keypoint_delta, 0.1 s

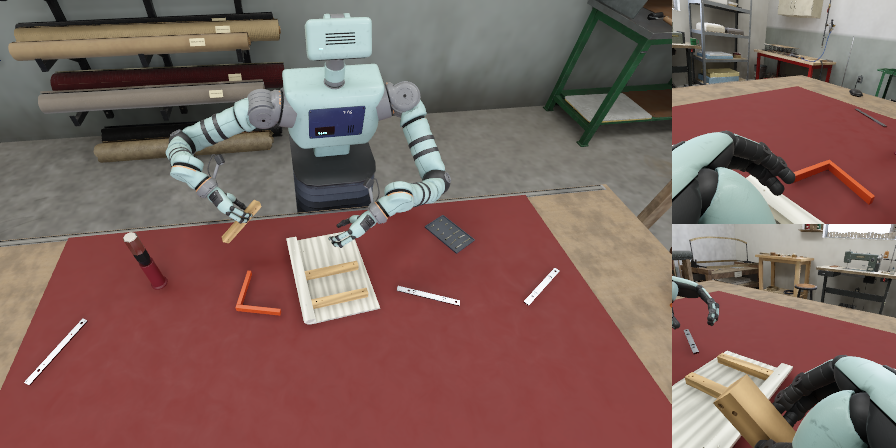R -254 785 737, 62 75 23, 35 0 -94, 16, tips 13 26 103, 20 54 105, 5 54 104. L 11 794 671, -75 62 25, 32 0 95, 44, tips 13 -11 104, 20 -67 105, 5 -68 105. Base. Camera 981, 1 75 66, 100 -1 0

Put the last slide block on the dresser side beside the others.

R528500485521475508514475537t502518494i499490497m500492497 L509505491491472516485473527i500500500
